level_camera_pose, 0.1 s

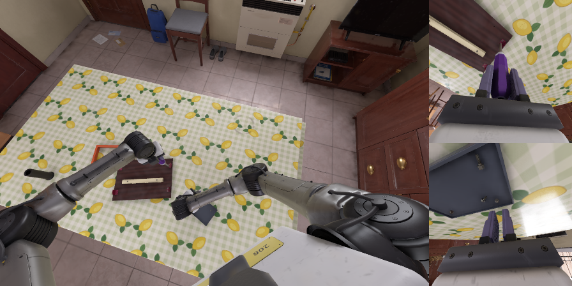R -79 836 34, 31 90 31, -69 -1 72, 11. L -261 671 189, 0 100 2, 87 -1 49, 29. Base. Camera 876, 0 93 36, 100 0 0
R480709258531590531431499572011 L435668297500600502587499549029 B500500500

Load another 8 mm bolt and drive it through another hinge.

R480711258531590531431499572009 L435669297499600502587500549000
